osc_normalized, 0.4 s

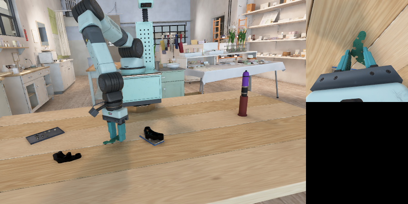R 455 -155 47, 0 0 -100, -70 -71 0, 39. Camera 1149 -133 392, -94 18 -29, 20 98 -6

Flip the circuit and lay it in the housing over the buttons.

[-0.028, 0.195, 0.089, -0.001, -0.005, -0.720, 0.23]
